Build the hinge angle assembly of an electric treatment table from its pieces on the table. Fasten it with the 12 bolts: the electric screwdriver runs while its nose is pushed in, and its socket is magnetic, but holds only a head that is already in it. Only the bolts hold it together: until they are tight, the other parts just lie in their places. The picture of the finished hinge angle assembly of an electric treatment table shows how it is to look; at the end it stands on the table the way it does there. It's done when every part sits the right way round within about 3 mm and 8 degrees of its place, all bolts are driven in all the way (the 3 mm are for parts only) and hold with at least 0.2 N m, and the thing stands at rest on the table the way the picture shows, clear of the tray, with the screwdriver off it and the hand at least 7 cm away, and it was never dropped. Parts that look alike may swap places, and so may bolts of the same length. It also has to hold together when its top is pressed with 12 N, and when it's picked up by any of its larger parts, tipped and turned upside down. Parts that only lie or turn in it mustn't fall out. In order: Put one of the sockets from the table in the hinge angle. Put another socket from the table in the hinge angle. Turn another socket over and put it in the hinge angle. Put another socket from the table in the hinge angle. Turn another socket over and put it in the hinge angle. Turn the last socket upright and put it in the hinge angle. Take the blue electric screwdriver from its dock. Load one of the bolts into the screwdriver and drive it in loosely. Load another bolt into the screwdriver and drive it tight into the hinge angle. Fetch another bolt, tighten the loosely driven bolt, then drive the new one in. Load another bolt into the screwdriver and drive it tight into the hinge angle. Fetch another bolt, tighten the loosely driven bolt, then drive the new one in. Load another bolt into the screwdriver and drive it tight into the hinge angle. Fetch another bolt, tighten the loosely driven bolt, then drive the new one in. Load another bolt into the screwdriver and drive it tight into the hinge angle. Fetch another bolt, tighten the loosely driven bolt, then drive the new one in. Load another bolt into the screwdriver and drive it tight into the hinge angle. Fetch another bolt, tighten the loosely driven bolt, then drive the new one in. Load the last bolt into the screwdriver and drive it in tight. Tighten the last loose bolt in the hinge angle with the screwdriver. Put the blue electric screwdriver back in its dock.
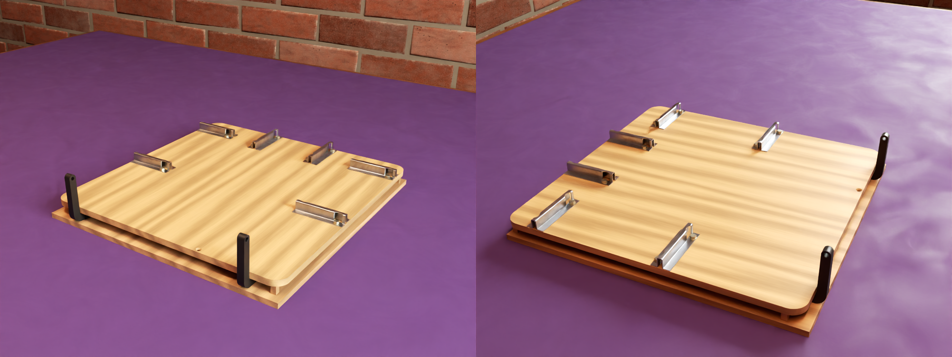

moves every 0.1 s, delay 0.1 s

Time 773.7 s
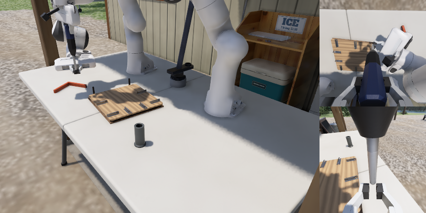C529 R396604531529525407405500470012e426492625 L397557531499600500436499576033e515506509

R492495520504503500506 L502494501
R489494527508506500500 L505490501
R486493530511509499500 L517494504500502500500
R486494530514511497500 L531506506500505500500
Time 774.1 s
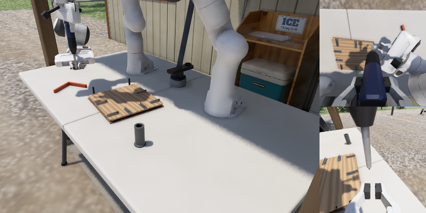C529 R392602540523531408403502476008e431488628 L398555531499600500436499577033e516506509

R487495528515512496500 L542516509500507500500
R488494527514512495500 L547518509500507500500
R488495526513512493500 L549518510500507499500
R487495526513513492500 L549517510500507499500
